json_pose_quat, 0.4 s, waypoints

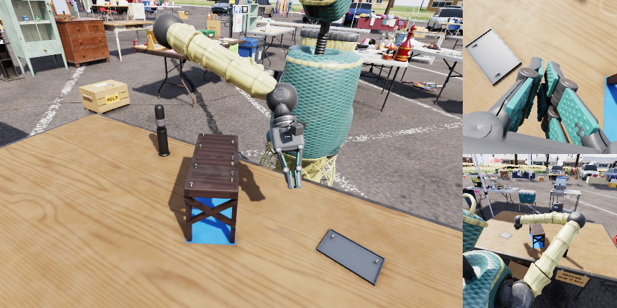R 697 94 162, 51 41 -76, 37 -90 -24, 6. Base. Camera 1244 162 564, -77 -36 -53, -45 89 5
{"arm": {"position": [0.697, 0.094, 0.162], "rotation": [0.177, -0.926, -0.142, -0.302], "gripper": 0.006}, "base": [0.000, 0.000, 0.000]}

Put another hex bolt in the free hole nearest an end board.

{"arm": {"position": [0.688, 0.000, 0.212], "rotation": [0.216, -0.816, -0.234, -0.482], "gripper": 0.005}}
